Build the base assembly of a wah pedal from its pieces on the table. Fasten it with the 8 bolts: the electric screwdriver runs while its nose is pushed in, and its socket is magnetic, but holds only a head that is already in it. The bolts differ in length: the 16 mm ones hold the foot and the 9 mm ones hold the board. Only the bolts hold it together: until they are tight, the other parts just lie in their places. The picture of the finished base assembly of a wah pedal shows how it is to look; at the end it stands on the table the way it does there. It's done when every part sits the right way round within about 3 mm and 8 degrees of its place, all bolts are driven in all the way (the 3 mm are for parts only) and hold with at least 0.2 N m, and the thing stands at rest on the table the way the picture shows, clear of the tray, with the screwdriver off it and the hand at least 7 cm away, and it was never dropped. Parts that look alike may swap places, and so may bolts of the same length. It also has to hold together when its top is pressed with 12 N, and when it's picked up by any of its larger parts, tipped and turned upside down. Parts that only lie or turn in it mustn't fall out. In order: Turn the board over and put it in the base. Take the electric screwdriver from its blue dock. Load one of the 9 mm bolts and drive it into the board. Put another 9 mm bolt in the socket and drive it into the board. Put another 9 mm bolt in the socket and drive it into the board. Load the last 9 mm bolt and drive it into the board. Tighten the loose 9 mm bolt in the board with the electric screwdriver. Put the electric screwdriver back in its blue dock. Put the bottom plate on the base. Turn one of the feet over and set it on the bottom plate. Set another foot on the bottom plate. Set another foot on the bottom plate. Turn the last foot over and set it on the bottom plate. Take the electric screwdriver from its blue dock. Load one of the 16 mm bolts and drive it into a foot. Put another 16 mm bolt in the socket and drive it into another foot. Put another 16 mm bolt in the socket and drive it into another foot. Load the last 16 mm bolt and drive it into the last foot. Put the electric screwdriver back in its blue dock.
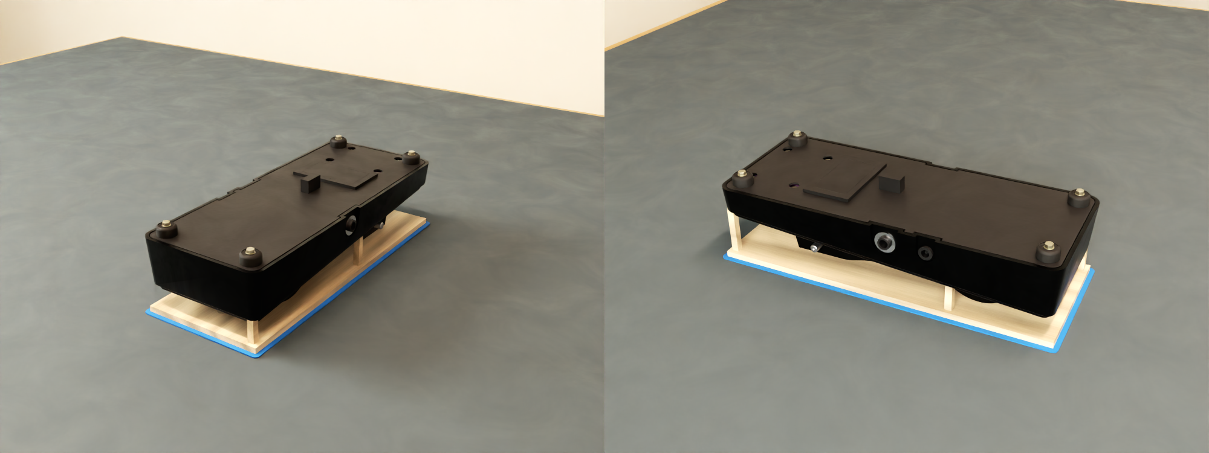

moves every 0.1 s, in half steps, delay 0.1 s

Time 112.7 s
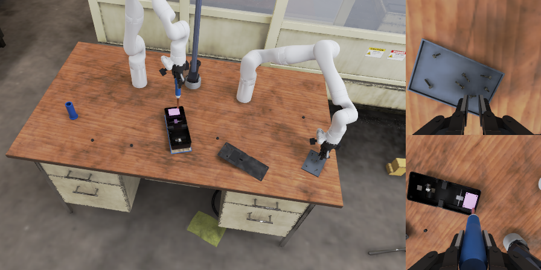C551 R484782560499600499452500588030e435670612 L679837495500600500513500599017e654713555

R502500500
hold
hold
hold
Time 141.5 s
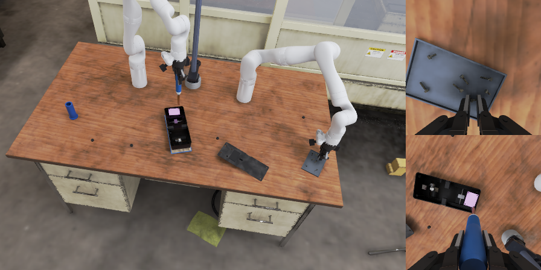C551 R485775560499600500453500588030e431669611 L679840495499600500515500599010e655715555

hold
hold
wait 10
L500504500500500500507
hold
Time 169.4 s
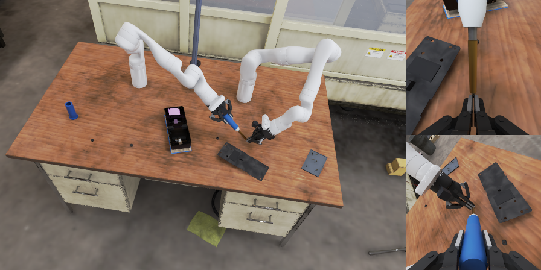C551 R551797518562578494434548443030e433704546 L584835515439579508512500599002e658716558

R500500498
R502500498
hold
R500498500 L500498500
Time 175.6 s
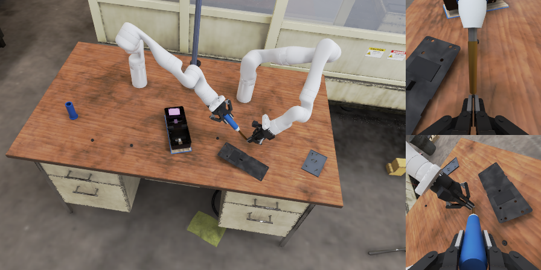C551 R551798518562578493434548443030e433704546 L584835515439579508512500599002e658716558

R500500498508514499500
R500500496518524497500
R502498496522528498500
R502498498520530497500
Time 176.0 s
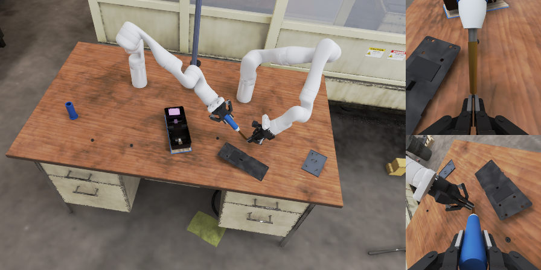C551 R551798517562578494427555458030e433704546 L584835514439579507512500599002e658716558

R502498500520530497500
R502498500520530497500
R502498502520528497500
R500500502520528497500
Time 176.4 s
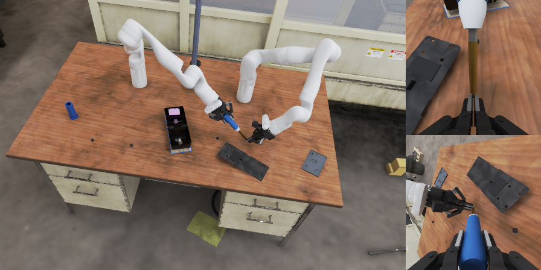C551 R551798518562578493422560483030e436701549 L584835514439579507512500599002e658716558

R500500502520528497500
R498502500522530498500
R498500500522530498500
R498500496522528498500
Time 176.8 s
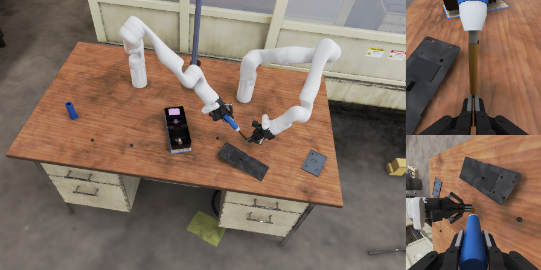C551 R551798518562578493422562507030e437700551 L584835515438578508512500599002e658716558

R500500496520528497500
R502500496520528499500
R502500500520530499500
R502500500522530498500
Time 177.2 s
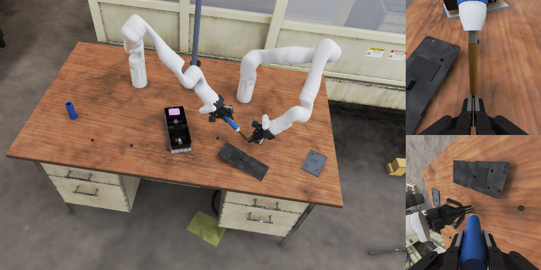C551 R551798518562578493428560535030e440698553 L584835514439579507512500599001e658716558

R500500500522530498500
R500498500522528500500
R502500502520528499500
R500502502520530497500
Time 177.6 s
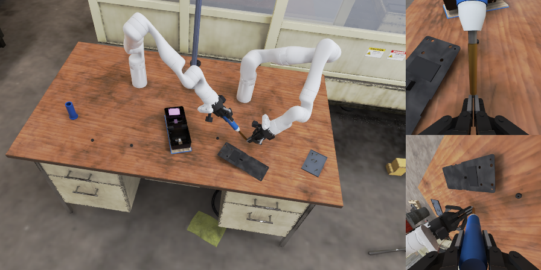C551 R551798518561579493437554556030e441697554 L584835515439579507512500599001e658716558

R498502500520526497500
R500500498512516499500
hold
hold
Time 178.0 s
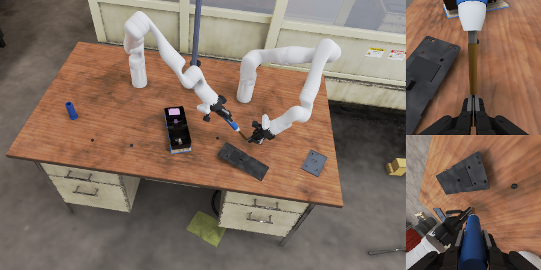C551 R551798518562579493448548571030e442696556 L584835514439579507512500599001e658716558

hold
hold
hold
Re539480539
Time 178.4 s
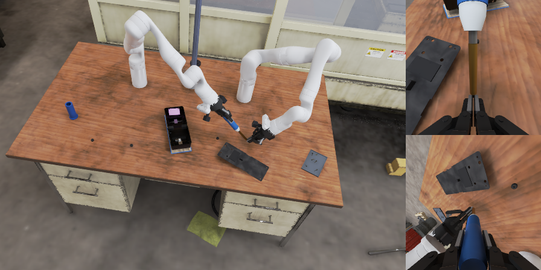C551 R551798518561579493448548571030e442696556 L584835514439579507512500599001e658716558

hold
hold
hold
hold
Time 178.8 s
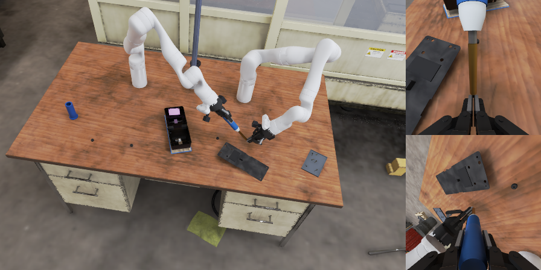C551 R551798518561579493447547571030e446694560 L584835515439579507512500599001e658716558

hold
hold
hold
hold
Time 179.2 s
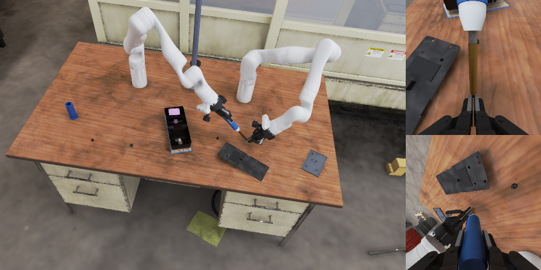C551 R551798518561579493448548571030e447694561 L584835514439579507512500599001e658716558

hold
hold
hold
hold
hold
R500500500
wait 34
L500500500500500500504
hold
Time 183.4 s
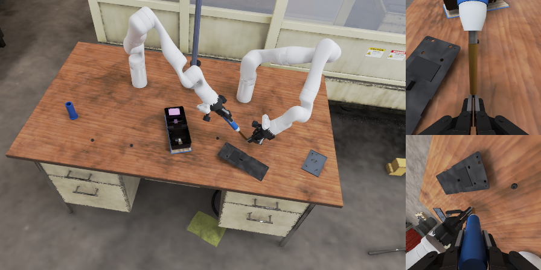C551 R551798518562578492448548570030e447694561 L584835514439579507512500599001e658716558

hold
R502498500500500500500
hold
hold
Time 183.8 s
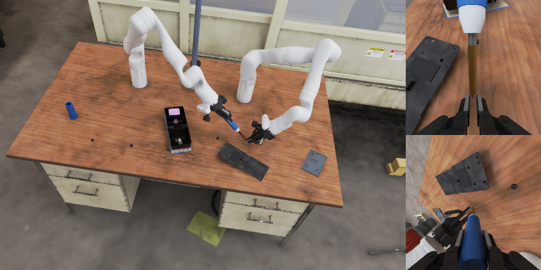C551 R551799518561579492447548571030e447694561 L584835515439579508512500599010e658715558

hold
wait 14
R498496500
R488484503498498500500 L512490497502496498500
R475470506496494502500 L529478492506492496500
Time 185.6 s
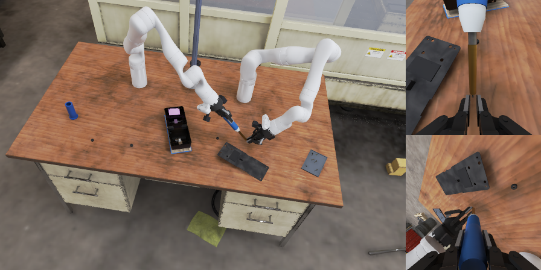C551 R551799518561579492447547571030e447694561 L584835514439579507512500599010e658716558

R463460513487482507500 L554476480515478489500
R454462525477468512500 L568486471523464482500
R450466530469456514500 L577492463528452478500
R452472533467448518500 L579498466530448476500
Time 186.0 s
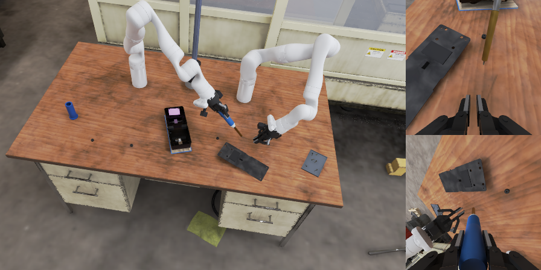C551 R543791522557582492434551555030e441686569 L596831510445583506491487599010e651707559

R455480535469446520500 L581500464530446474500
R455480535469446518500 L579498462528446474500
R455480535471444518500 L581498460524444476500
R456478533471442518500 L581500462522442475500
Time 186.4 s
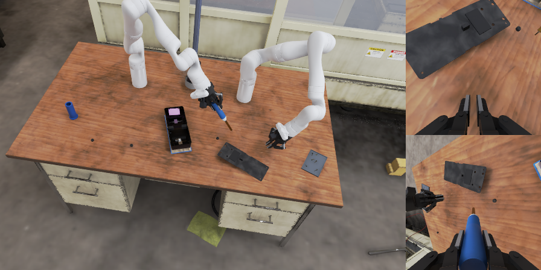C551 R534787528550587493415550518030e437683573 L611830503457590505456474586010e644703555

R456478533473442518500 L577500461518442475500
R456478533477444516500 L575500463516444475504
R458478533479444517500 L577502463514444477500
R460480531479444517500e477490514 L575500463512444477500
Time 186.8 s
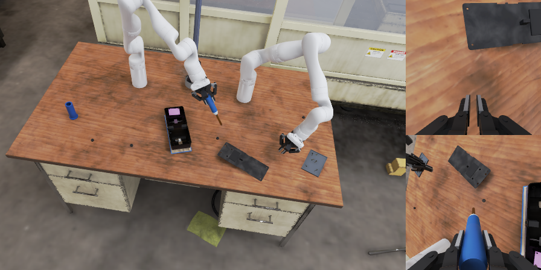C551 R524782535540592495413536467030e431678580 L629830495473596503417475551013e635701547

R460480531481442517500 L575502463512442477497
R458478531483442517500 L573502463508442478500
R456478529485442515500e475492512 L575504467506442478500
R454480529485442515500 L573504467504444478500
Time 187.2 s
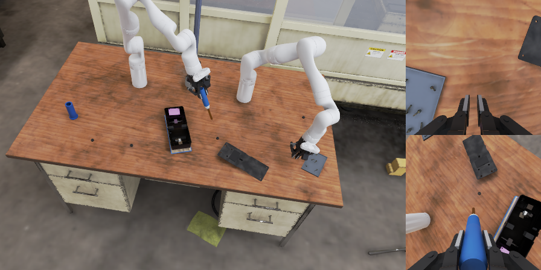C551 R516778541531595496428521433030e428677583 L643830488485599501402485515011e630702542

R450484526487442515500e472496504 L564510471501450480500
R452482525489442515500 L552520476501460484500
R446486520491442515500e470502496 L535528484501472490500
R441488518493440516500e459508479 L517528491498486494500
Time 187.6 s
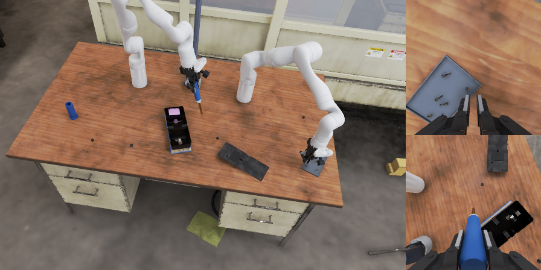C551 R505774547521598497466504406030e420675585 L657833481499600501403499476011e626707534

R433492515493438516500e447518462 L508520497498494496500
R425496507495436516500e438528445 L502512500
R422502498497436516500e438534439 L500504500
R420508492499440516500
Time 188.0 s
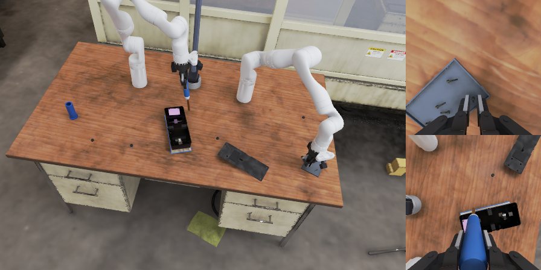C551 R491772549510599498512497401030e408680577 L659837481501600500404501472011e626709533

R428516493501448514500
R444524494501460510500
R462530497502474506500
R482526499502488504500e489514479
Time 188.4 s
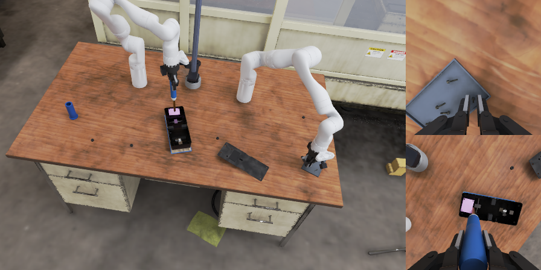C551 R477776548502600500545499411030e401683572 L659837481501600500404501472011e626709533

R494518498
R500508500
hold
hold
